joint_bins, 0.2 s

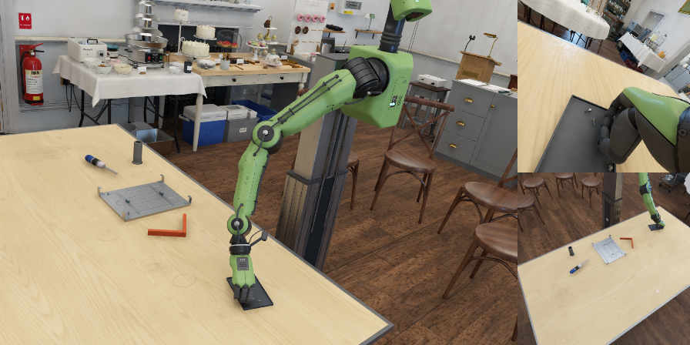R joints -36 45 51 13 70, 135 -594 758, 5 2 -100, 84 -54 3, 0, tips 18 39 106, 20 51 108, 7 44 70, -10 41 62. Torso joints 850. Base. Camera 860 -1416 1657, -62 68 -40, 68 71 15

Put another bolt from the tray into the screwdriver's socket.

124 131 134 124 132 0 128 128 128 128 128 128 128 128 127 128 128 127 128 128 128 128
